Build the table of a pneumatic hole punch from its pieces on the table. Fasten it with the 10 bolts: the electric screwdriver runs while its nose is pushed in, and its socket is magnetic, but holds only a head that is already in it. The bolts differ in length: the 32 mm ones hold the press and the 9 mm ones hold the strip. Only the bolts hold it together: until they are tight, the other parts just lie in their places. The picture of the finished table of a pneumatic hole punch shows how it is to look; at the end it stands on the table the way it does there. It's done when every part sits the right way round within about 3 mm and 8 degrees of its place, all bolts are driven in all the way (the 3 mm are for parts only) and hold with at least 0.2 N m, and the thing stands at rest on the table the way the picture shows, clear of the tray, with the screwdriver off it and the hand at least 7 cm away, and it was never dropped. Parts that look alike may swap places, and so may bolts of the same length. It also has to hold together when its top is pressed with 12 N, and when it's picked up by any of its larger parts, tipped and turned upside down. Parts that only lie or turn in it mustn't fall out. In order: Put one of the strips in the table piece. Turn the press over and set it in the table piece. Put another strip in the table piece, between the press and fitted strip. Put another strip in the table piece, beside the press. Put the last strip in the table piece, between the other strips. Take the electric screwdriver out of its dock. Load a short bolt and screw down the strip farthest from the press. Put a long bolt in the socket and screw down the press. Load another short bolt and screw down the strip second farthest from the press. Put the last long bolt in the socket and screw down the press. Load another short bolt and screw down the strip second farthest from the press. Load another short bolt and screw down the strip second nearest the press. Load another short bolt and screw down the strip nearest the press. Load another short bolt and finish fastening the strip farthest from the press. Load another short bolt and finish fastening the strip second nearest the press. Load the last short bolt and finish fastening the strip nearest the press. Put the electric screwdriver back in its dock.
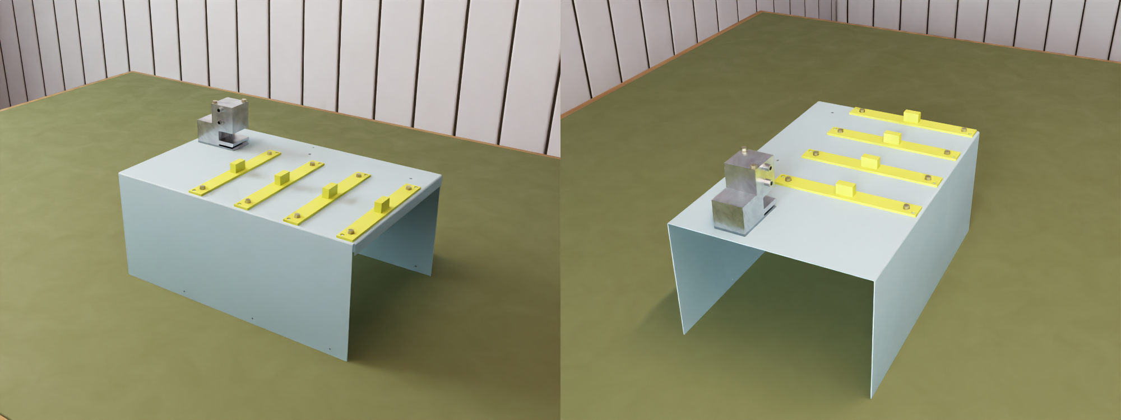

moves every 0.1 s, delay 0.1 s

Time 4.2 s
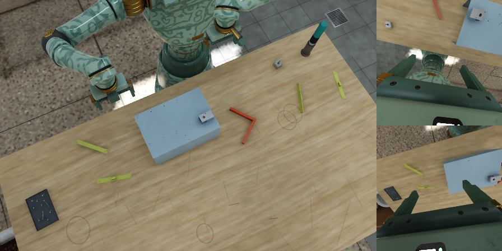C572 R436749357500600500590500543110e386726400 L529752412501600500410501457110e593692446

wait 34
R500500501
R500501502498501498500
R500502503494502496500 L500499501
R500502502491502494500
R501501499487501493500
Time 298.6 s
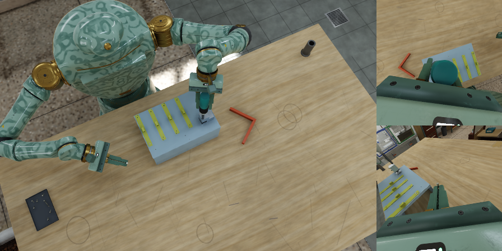C572 R444790313591539485481506402002e324784325 L512757354497588453400501509033e548754425

R536487510493498491500 L500503499
R530491505495499494500
R521495502
R513498500499500499500
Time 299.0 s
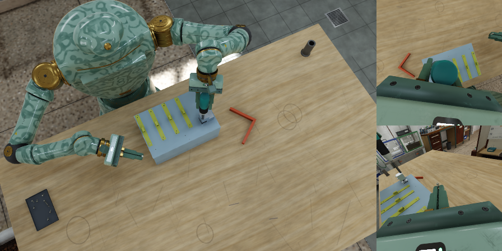C572 R456786315594530484484500401002e334789321 L512757354497589454400501509033e548754425

R506500499500500499500
hold
hold
R500499500
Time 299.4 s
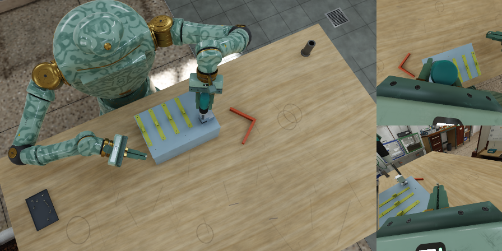C572 R458786315594529484483500401002e338790320 L512757354497589454400501509033e548754425

hold
L500502500
hold
hold
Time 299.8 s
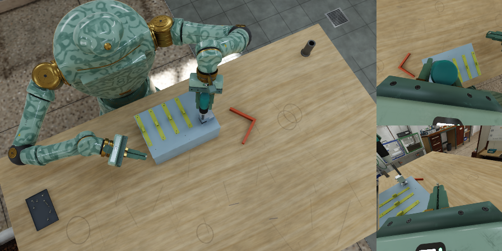C572 R458786315594529484483500401002e338790320 L512757354497588454400501509033e548754425

L500503500
L500504500
hold
hold
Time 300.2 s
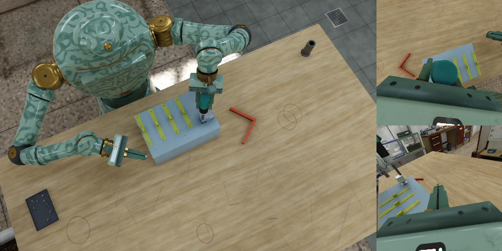C572 R458786315594529484483500401002e338790320 L512757354497588453400501509033e548754426

L499503499
hold
L500503500
hold
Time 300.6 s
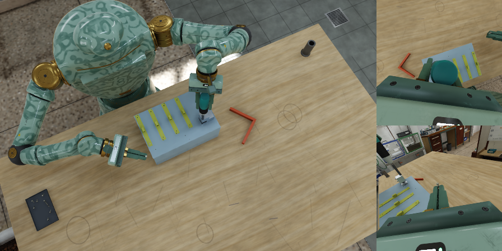C572 R458786315594529484483500401002e338790320 L512758354497588454400501509033e548754425

hold
hold
hold
hold
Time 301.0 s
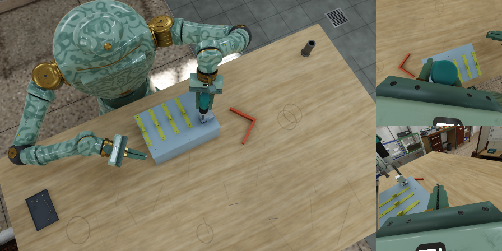C572 R458786315594529484483500401002e338790320 L512758354497588453400501509033e548754426

hold
hold
hold
L500503500
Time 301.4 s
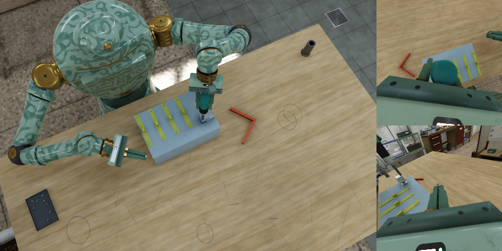C572 R458786315594529484483500401002e338790320 L512758354497588453400501509033e548754426

hold
hold
hold
hold
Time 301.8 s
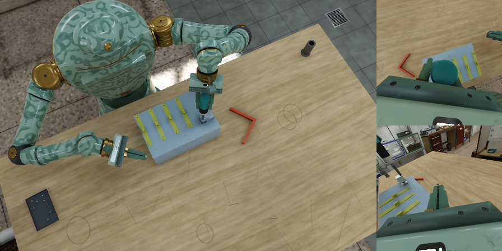C572 R458786315594529484483500401002e338790320 L512758354497588453400501509033e548755426

L500503500
hold
hold
hold
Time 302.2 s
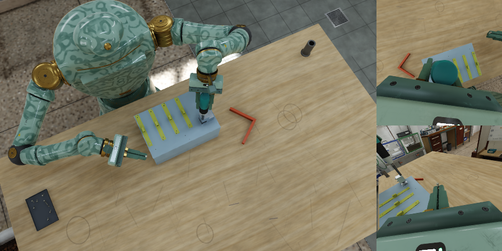C572 R458786315594529484483500401002e338790320 L512758354497588453400501509033e548755426

hold
L500503499
L499503499
L499504499
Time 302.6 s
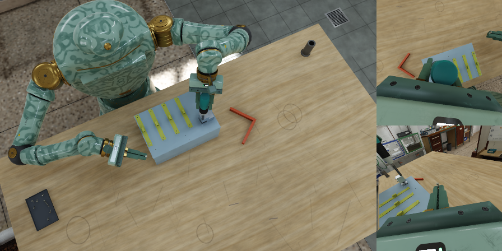C572 R458786315594529484483500401002e338790320 L512758354497588453400501508033e548755426

hold
L500503500
hold
L500502500
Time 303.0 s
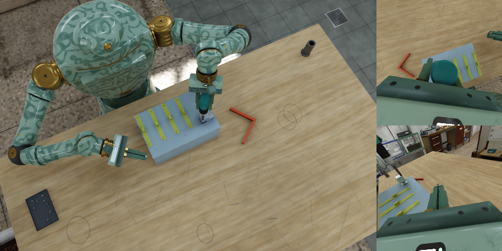C572 R458786315594529484483500401002e338790320 L512758354497588453400501508033e548755426

hold
L500503500
L500504500
hold
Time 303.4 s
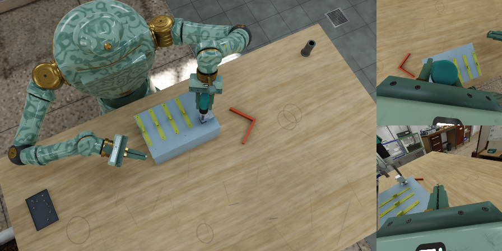C572 R458786315594529484483500401002e338790320 L512758354497588453400501508033e548755426

hold
hold
hold
hold
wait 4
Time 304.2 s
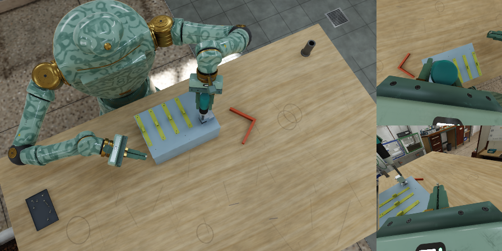C572 R458786315594529484483500401002e338790320 L512758354497588453400501508033e548755426

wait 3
L500500500
L500495500
L497490498
L492485495
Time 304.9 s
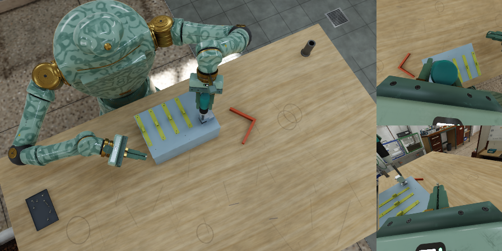C572 R459786315594529484483500401002e338790320 L512757354497589454400501509033e547753425

L483480489
L476482484
L469484477e484484468
L464485473499500500500
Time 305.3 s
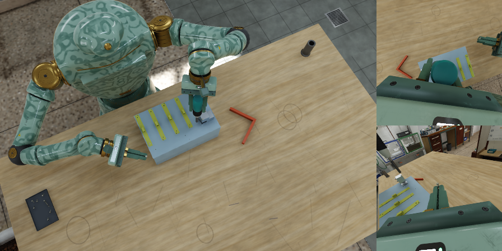C572 R459786315594529484483500401002e338790320 L503750346497589454400501509033e542746415

L460486472
L459487472
L459487472e470486465
L459487472
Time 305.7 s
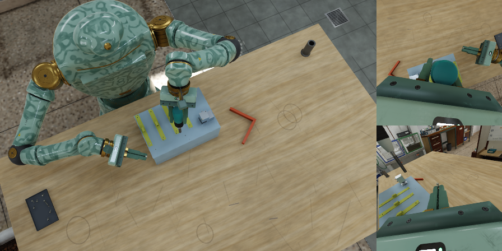C572 R458786315594529484483500401002e338791320 L486744334497589454400501508033e530738399

L460487470
L461485471
L463489474
L466493475e466496477
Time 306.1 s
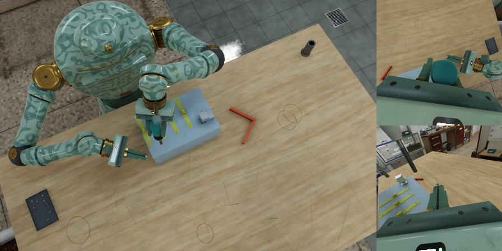C572 R458786315594529484483500401002e338791320 L471740322497589454400501508033e518733390

L473497479
L480500486
L488502491
L493501495
